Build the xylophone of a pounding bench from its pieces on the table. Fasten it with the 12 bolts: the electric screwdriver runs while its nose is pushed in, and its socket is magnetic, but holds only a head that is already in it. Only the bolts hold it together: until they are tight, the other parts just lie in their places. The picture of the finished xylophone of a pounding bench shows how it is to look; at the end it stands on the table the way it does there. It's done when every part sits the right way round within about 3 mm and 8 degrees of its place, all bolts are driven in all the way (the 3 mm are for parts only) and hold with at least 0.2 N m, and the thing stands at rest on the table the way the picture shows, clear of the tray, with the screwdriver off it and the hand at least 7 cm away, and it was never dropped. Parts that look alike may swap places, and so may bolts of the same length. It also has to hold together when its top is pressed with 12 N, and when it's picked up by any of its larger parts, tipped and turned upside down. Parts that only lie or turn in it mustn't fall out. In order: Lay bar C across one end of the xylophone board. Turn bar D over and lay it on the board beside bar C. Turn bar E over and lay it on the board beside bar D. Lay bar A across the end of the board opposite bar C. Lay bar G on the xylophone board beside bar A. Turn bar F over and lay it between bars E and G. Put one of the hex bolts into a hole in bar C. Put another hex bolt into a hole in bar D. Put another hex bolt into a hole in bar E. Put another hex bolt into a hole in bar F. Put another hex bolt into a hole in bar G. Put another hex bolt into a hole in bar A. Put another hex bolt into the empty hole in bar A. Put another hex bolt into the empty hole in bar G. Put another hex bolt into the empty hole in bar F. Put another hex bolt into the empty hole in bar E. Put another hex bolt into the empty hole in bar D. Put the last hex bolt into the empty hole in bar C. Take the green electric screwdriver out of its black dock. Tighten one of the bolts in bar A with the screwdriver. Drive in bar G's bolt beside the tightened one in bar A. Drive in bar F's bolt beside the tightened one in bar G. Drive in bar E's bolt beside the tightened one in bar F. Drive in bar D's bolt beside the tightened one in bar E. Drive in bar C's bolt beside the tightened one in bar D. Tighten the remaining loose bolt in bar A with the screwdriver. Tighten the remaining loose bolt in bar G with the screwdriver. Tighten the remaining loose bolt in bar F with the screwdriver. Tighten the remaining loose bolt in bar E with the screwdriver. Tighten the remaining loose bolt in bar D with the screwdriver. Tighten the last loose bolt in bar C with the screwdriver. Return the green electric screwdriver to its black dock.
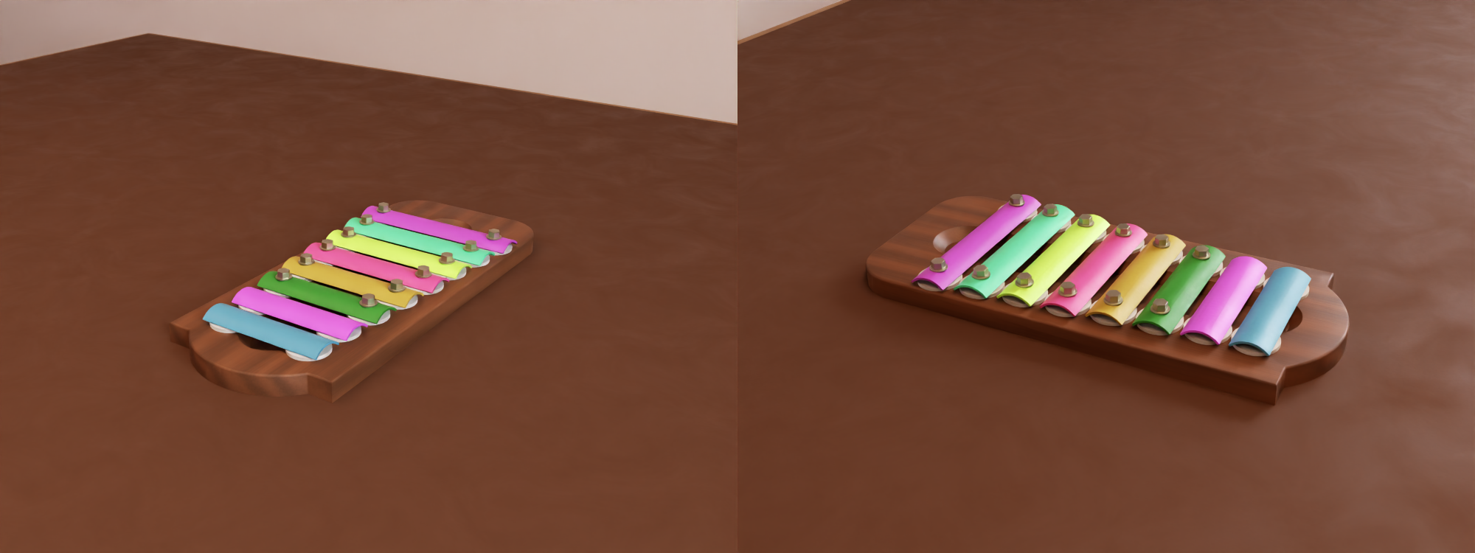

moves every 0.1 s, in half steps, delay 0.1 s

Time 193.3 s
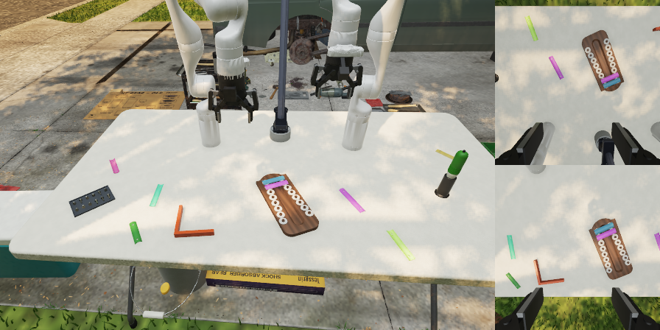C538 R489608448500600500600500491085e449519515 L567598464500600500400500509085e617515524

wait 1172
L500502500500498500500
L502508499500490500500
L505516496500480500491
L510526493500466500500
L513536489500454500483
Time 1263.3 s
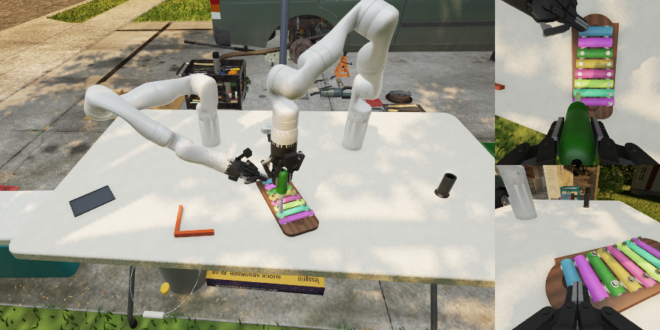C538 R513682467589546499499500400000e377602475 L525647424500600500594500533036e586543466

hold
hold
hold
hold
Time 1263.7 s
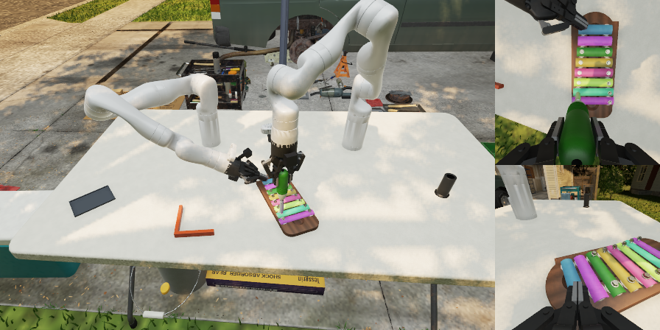C538 R513682467589546499499500400000e377602475 L525647423501600499594499533036e586543466

hold
hold
hold
hold
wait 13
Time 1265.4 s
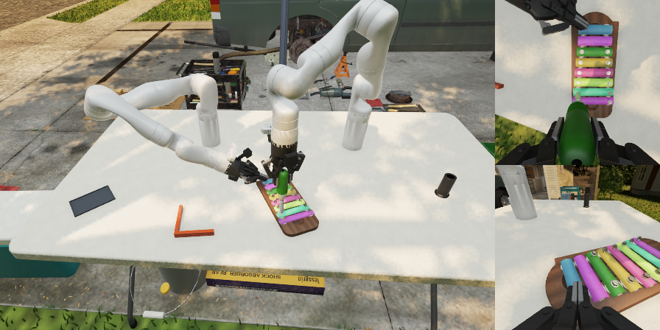C538 R513682467589546499499500400000e377602475 L525647423501600499594499533036e586543466

hold
hold
hold
hold
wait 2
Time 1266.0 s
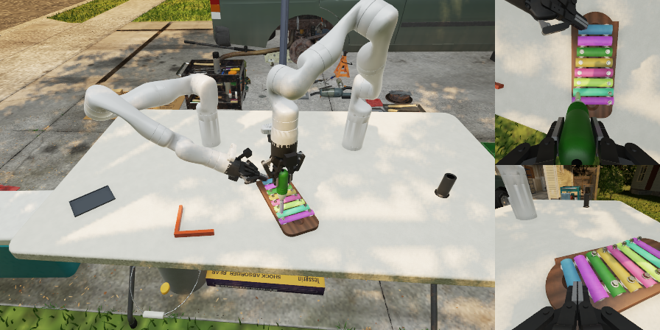C538 R513682467589546499499500400000e377602475 L525647423501600499594499533036e586543466

L497500504
L498492505
L497488508
L498486510
L496486511
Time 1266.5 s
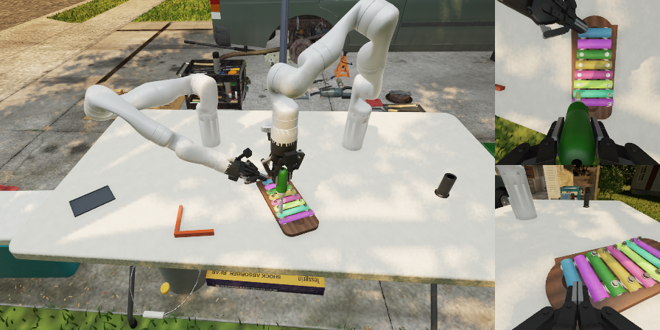C538 R513682467589546499499500400000e377602475 L525646425500600500594500533036e587542467

L495492513
L495498509
hold
hold
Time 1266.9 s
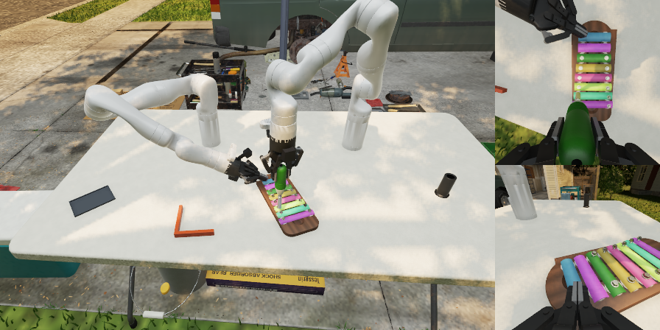C538 R513682467589546499499500400000e377602475 L524645427500600500594500533036e587541468

hold
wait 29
L501498497
L505498491
L508500485
